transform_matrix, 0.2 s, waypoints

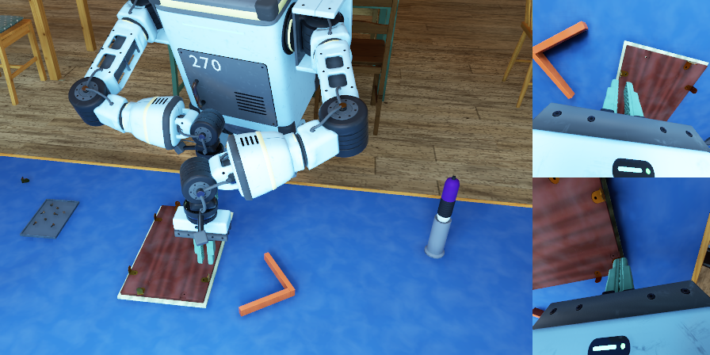R 303 64 59, 0 0 -100, -96 -29 0, 0. L 533 177 91, 0 0 -100, 29 -96 0, 12. Base. Camera 1200 628 878, -74 -34 -59, -42 91 0
right matrix: 0.292 -0.956 0.001 0.303 -0.956 -0.292 0.004 0.064 -0.004 -0.002 -1.000 0.059; gripper: 0.000
left matrix: 0.958 0.288 -0.002 0.533 0.288 -0.958 -0.001 0.177 -0.002 0.000 -1.000 0.091; gripper: 0.012
base: 0.000 0.000 0.000

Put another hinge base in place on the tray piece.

right matrix: 0.292 -0.956 0.001 0.303 -0.956 -0.292 0.004 0.065 -0.004 -0.002 -1.000 0.056
